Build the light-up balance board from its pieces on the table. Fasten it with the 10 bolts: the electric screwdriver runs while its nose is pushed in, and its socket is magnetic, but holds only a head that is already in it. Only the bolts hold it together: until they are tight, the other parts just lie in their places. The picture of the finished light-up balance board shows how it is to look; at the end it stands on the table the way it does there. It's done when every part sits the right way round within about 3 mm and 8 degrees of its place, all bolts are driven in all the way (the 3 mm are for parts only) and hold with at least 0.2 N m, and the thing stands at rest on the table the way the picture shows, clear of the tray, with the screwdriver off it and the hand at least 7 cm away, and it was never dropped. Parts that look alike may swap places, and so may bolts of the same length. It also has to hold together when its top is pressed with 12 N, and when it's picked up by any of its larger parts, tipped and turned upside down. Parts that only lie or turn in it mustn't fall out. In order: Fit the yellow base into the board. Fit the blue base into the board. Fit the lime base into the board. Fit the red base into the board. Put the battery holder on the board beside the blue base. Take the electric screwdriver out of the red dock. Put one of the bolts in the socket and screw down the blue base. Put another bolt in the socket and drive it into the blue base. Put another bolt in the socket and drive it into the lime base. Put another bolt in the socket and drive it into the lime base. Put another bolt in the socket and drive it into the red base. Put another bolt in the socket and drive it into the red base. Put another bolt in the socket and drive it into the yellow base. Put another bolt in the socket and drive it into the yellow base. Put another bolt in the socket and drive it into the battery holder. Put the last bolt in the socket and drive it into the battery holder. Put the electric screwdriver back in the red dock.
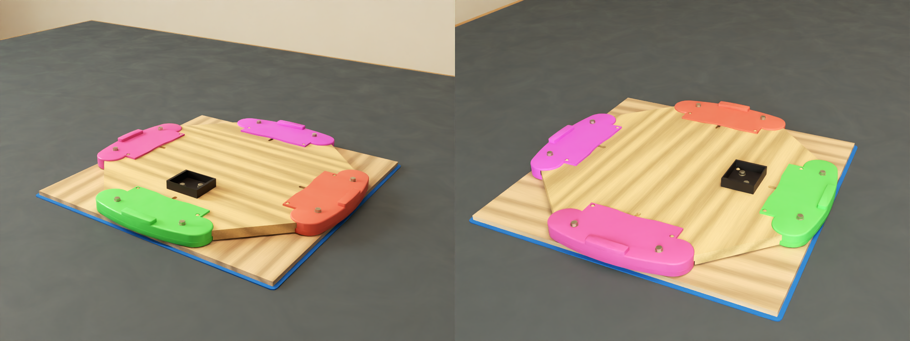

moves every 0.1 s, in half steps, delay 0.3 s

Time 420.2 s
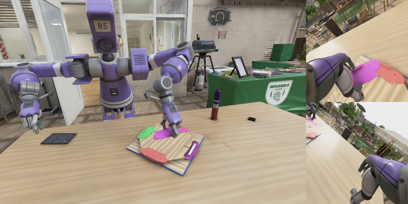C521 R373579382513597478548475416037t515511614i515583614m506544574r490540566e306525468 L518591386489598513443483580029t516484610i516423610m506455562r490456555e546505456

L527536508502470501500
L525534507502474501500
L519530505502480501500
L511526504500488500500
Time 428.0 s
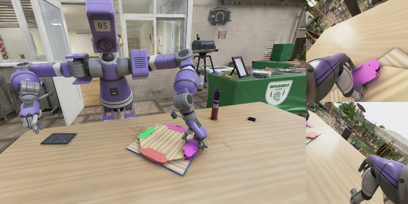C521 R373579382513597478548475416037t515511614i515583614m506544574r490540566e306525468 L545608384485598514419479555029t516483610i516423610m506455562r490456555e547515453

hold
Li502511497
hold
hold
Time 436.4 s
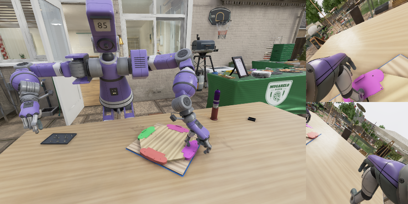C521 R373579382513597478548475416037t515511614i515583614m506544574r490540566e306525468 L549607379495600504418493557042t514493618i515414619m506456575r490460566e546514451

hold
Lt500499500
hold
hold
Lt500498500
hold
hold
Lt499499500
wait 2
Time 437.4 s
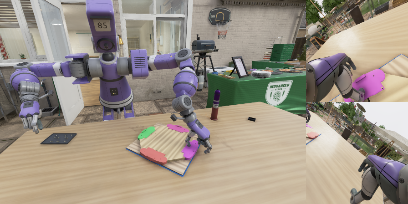C521 R373579382513597478548475416037t515511614i515583614m506544574r490540566e306525468 L549607379495600504418493557041t515492618i515414619m506456575r490460566e546514452

hold
hold
hold
Lt499500501
hold
hold
hold
L501506503
Lt500501500
hold
hold
Lt499501500
hold
hold
Lt499500500
hold
hold
hold
hold
hold
hold
hold
hold
hold
Lt500501500
hold
hold
hold
hold
hold
hold
hold
hold
Lt499501501
hold
hold
hold
hold
hold
hold
Lt499500500
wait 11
Lt499501500
hold
hold
hold
Lt500501500
hold
hold
hold
Lt500500501
hold
hold
hold
hold
hold
hold
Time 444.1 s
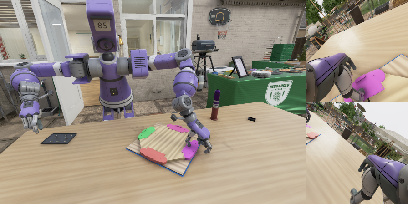C521 R373579382513597478548475416037t515511614i515583614m506544574r490540566e306525468 L549607379495600504418493557042t515492618i515414619m506456575r490460566e546514452

hold
hold
hold
hold
hold
Lt500500499
hold
hold
hold
Lt500500501
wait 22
Lt501501500
hold
hold
hold
hold
hold
hold
hold
hold
hold
L500498500t500500501
L500488500
L502470501
L502456501
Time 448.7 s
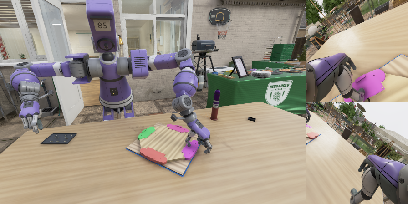C521 R373579382513597478548475416037t515511614i515583614m506544574r490540566e306525468 L549607380495600504418493557042t515492617i515414619m506456575r490460566e546514452

L497448503500502500500t500500499
L492446505498508499500
L480452518494520498500
L468460533491534496500
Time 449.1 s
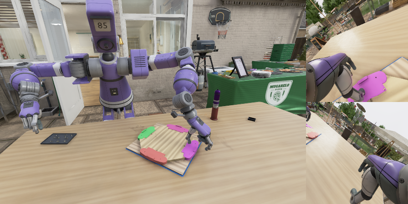C521 R373579382513597478548475416037t515511614i515583614m506544574r490540566e306525468 L549601380495600504418494557042t515493618i515414619m506456575r490460566e547510455

L456466550487550495500
L450468560483560494500
L450474560483560494500
L452478555485558494500
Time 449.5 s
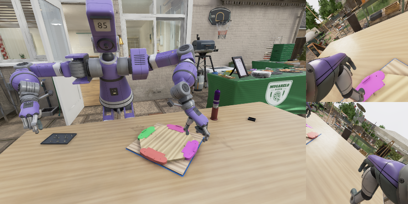C521 R373579382513597478548475416037t515511614i515583614m506544574r490540566e306525468 L545591384498600499429499571042t515493617i515414619m506456575r490460566e552509468

L454480549487554495500
L456478543486550497500
L460478543486546497500
L465478542487544495500
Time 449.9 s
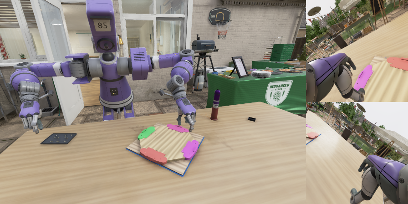C521 R373579382513597478548475416037t515511614i515583614m506544574r490540566e306524468 L534586396500599488465511593042t515493617i515414619m506456575r490460566e557520492

L468482539489540496500
L470486534491534496500
L475488527494528498500
L484492520496520499500
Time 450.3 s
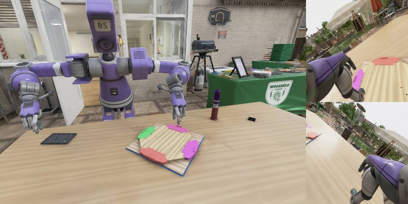C521 R373579382513597478548475416037t515511614i515583614m506544574r490540566e306525468 L526581404498598478497521598042t515493617i515414619m506456575r490460566e553539510

L492496510498512499500
hold
hold
hold
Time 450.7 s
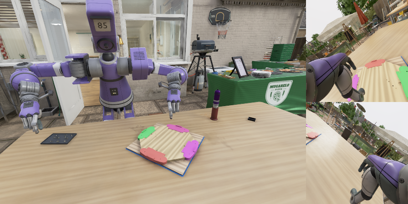C521 R373579382513597478548475416037t515511614i515583614m506544574r490540566e306525468 L522579409496597474514526595042t515493617i515414619m506456575r490460566e551543515

L500500500
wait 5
B500501500
B498505500
B496511500
B494517500
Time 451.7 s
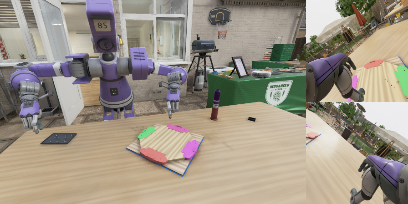C521 R373579382513597478548475416037t515511614i515583614m506544574r490540566e306525468 L521579409495597475516526595042t515493617i515414619m506456575r490460566e551543515

B492523500
B490528500
B489532500
B488534500
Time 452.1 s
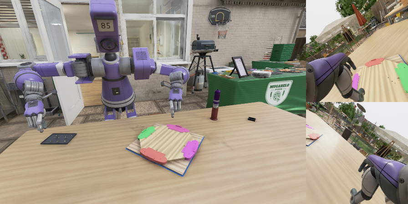C521 R378579386513597478548475416037t515511614i515583614m506544574r490540566e312525471 L527579412496597475516526595042t515493617i515414619m506456575r490460566e556543518

B487535500
B487537500
B487537500
B487537500
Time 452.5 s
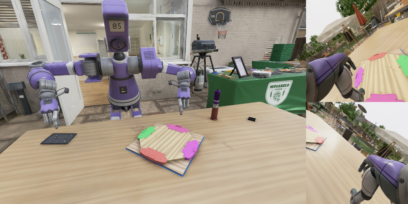C521 R390579392513597478548475416037t515511614i515583614m506544574r490540566e321525476 L538579419495597475516526595042t515493617i515414619m506456575r490460566e566543524

B488534500
B489531500
B491527500
B492523500
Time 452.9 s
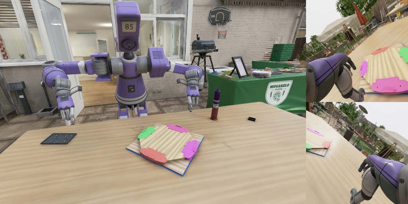C521 R405579401513597478548475416037t515511614i515583614m506544574r490540566e338525487 L554579428495597475516526595042t515493617i515414619m506456575r490460566e583543534

B494517500
B496511500
hold
hold
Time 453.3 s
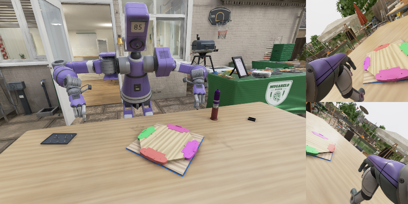C521 R414579406513597478548475416037t515511614i515583614m506544574r490540566e346525491 L562579433495597475516526595042t515493617i515414619m506456575r490460566e590543538

hold
hold
hold
hold
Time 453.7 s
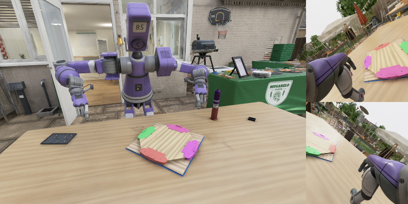C521 R415579407513597478548475416037t515511614i515583614m506544574r490540566e348525492 L564579433495597475516526595042t515493617i515414619m506456575r490460566e593543540

hold
hold
hold
hold
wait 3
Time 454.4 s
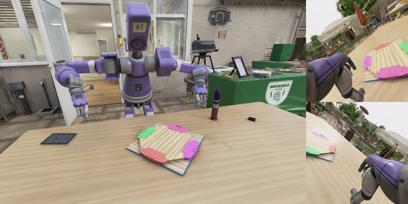C521 R415579407513597478548475416037t515511614i515583614m506544574r490540566e348525492 L564579434495597475516526595042t515493617i515414619m506456575r490460566e593543540

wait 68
Le496518500
Le487544500
L500500500e480564497
Le475570493
Le470576489
Le463580484
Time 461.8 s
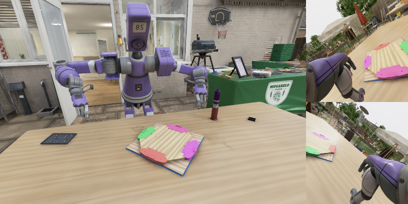C521 R415579407513597478548475416037t515511614i515583614m506544574r490540566e348525492 L564578434495597475516526595042t515493617i515414619m506456575r490460566e591551539

Le457582478
Le453580472
Le451576467
Le450570462
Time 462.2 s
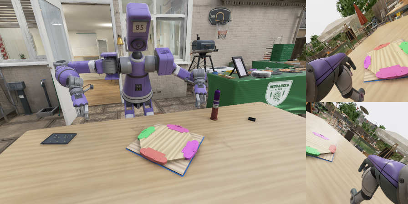C521 R415579407513597478548475416037t515511614i515583614m506544574r490540566e348524492 L564579434495597474516526595042t515493617i515414619m506456575r490460566e583567536

Le466544472
hold
hold
hold
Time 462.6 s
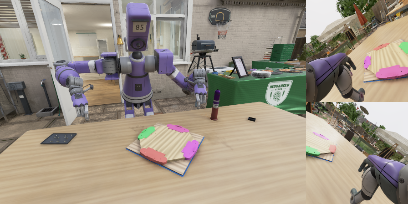C521 R415579407513597478548475416037t515511614i515583614m506544574r490540566e348525492 L563579434495597474516526595042t515493617i515414619m506456575r490460566e576578531

hold
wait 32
L502496501t500496495i500504494
L513486500500496500500t500494492i500505492
L528472504502492501500i500504492
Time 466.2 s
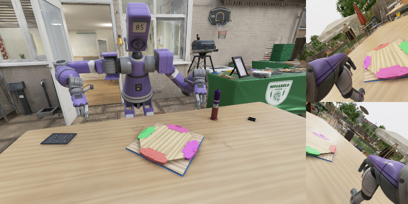C521 R415579407513597478548475416037t515511614i515583614m506544574r490540566e348525492 L564579434495597475516526595042t515493617i515414619m506456575r490460566e574580529

L548450508504488500500t501496495i501502496
L565432509504484500500t500497500i500503499m500500499
L573424510504480500500t500493500i501507499m500500497r500500497
L575424511504478500500t500490498i501510497
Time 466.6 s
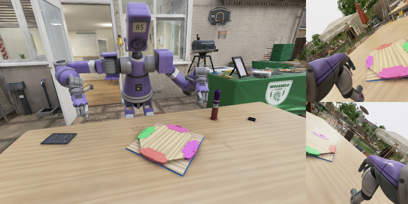C521 R415579407513597478548475416037t515511614i515583614m506544574r490540566e348525492 L569573434496597476511524596033t515486609i515420610m506456575r490460566e577577528

L575430511506480500500t501491497i502509496m500500497r500500497
L579442512506480500500t501503497i500497498m500501500r500500499
L585462513506478500500t500507499i499492500m500500503r500500503
L593482514506474500500
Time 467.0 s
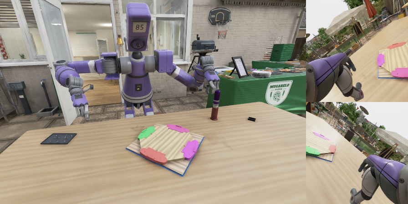C521 R415579407513597478548475416037t515511614i515583614m506544574r490540566e348525492 L584558437499598479497521598019t516477608i517430607m506456572r490460563e586566524

L599496516506472500500
L603504517506472500500
L605512516506472500500t500501500
L603520515506472500500
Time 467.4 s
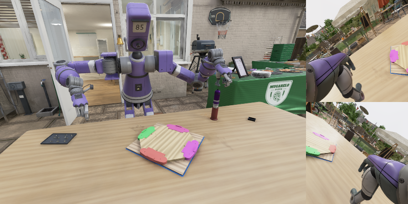C521 R415579407513597478548475416037t515511614i515583614m506544574r490540566e348525492 L600553440501599483483517597029t516483607i516422607m506456574r490460566e590561524

L603530515506472500500
L601540516506472500500
L597546515506474500500
L592554515506476500500
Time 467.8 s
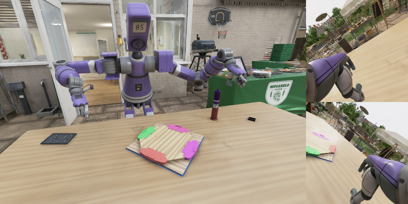C521 R415579407513597478548475416037t515511614i515583614m506544574r490540566e348525492 L625556444503599488462512592030t516484607i516422607m506456574r490460566e591557525

L583566512504478500500
L575582511504480501500
L565588509504482501500
L560588510504484501500
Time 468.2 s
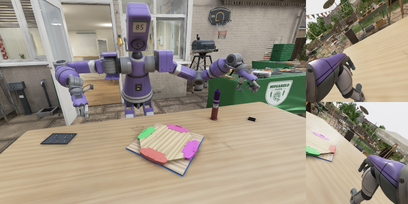C521 R415579407513597478548475416037t515511614i515583614m506544574r490540566e348525492 L644567448503600493446507584030t516484607i516422607m506456574r490460566e592556524

L559588509503484499500
L557586507503484499500
L558588505502484501500
L552578503502488501500
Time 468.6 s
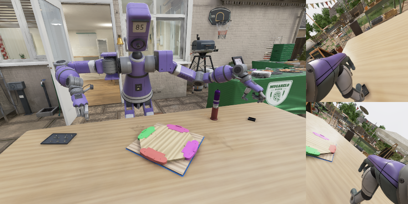C521 R415579407513597478548475416037t515511614i515583614m506544574r490540566e348525492 L657585450501600496436504577030t516484607i516422607m506456574r490460566e592558522

L540562502502490501500
L523536502
L510516502501498498500
L502506501
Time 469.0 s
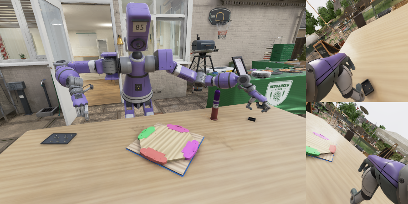C521 R415579407513597478548475416037t515511614i515583614m506544574r490540566e348525492 L667600451500600498429501570030t516484607i516422607m506456574r490460566e592558515

hold
hold
hold
hold
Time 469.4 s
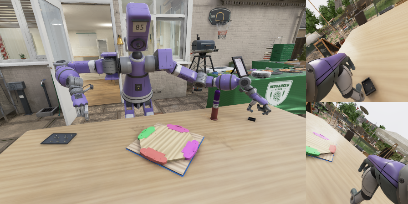C521 R415579407513597478548475416037t515511614i515583614m506544574r490540566e348525492 L668603452500600498428502570030t516484607i516422607m506456574r490460566e592558513

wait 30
L497504501
L495508502
L489516507500498500500
L481524510
L479532511500498500500
L484534509
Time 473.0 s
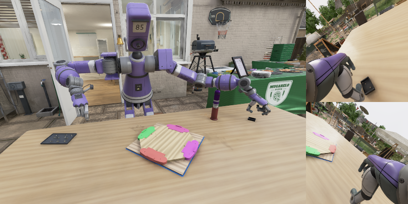C521 R415579407513597478548475416037t515511614i515583614m506544574r490540566e348525492 L667604452501600498428502569030t516484607i516422607m506456574r490460566e591559515

L492526505
L493522502
L496512499
L498506499
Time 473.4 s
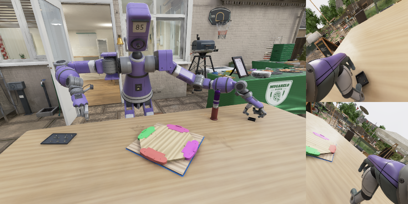C521 R415579407513597478548475416037t515511614i515583614m506544574r490540566e348525492 L664610454501600498427502569030t516484607i516422607m506456574r490460566e589563518

L500502500
hold
hold
hold
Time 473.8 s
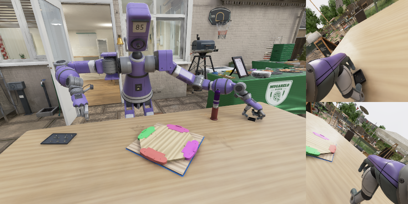C521 R415579407513597478548475416037t515511614i515583614m506544574r490540566e348525492 L664612454501600498427502569030t516484607i516422607m506456574r490460566e588564518

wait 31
L500504500
L501510498501498498500
L501514498
L501514498
L500512500
L500510500
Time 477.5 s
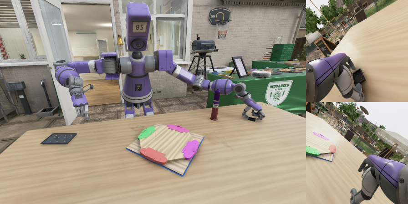C521 R415579407513597478548475416037t515511614i515583614m506544574r490540566e348525492 L664613454501600498427502568030t516484607i516422607m506456574r490460566e588565518

L500510500
L500508500
hold
hold
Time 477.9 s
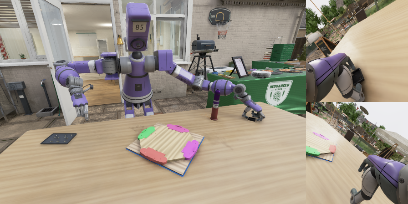C521 R415579407513597478548475416037t515511614i515583614m506544574r490540566e348525492 L664615454501600498427502568030t516484607i516422607m506456574r490460566e588565517

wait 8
Lt500498500i500502501
L500504500i500502500m500500499
L500500500t501495499i501505499m500500497r500500497
Lt501493499i501506498
Lt501493499i501506499m500500497r500500497
Lt500494499i500505499m500500497r500500497
Lm500500497
Li501505499m500500497r500500497
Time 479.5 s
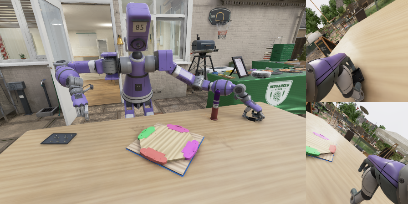C521 R415579407513597478548475416037t515511614i515583614m506544574r490540566e348525492 L664615454501600498427502568024t516480606i517426607m506456572r490460564e588565517

Lt501495499m500500497r500499497
Lt501494499i501506499m500500497
Lm500500497r500499497
Lm500500497
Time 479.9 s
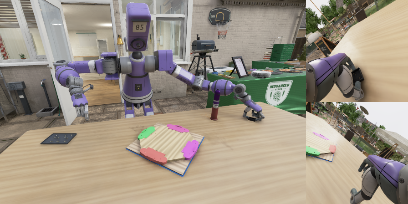C521 R415579407513597478548475416037t515511614i515583614m506544574r490540566e348525492 L664615454501600498427502568022t516478606i517427607m506456568r490459560e588565518

Lr500499498
Lm500499498
Lr500499499
hold
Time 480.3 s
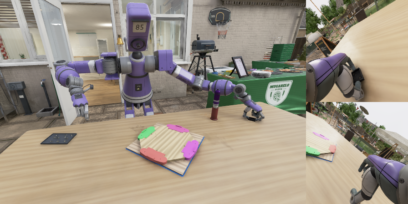C521 R415579407513597478548475416037t515511614i515583614m506544574r490540566e348525492 L664615454501600498427502568022t516478607i517428607m506456564r490458556e588565518

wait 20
L500498500
L500494500
L500486500
L500476500
L500470500
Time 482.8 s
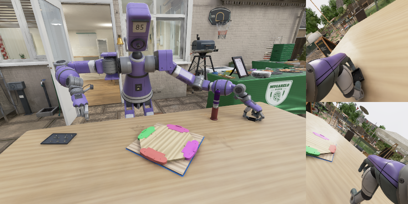C521 R415579407513597478548475416037t515511614i515583614m506544574r490540566e348525492 L664614454501600498427502568022t516478607i517428607m506455563r490457556e588565518

L500464500
L496462499500502500500
L486456497500506500500
L469450493499508502500
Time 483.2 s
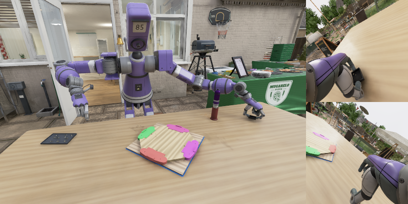C521 R415579407513597478548475416037t515511614i515583614m506544574r490540566e348525492 L664609454502600498427502568022t516478607i517428607m506455563r490457556e589563519

L449444487499512502500
L434440484500516500500
L425438483502520501500
L422438479501522503500
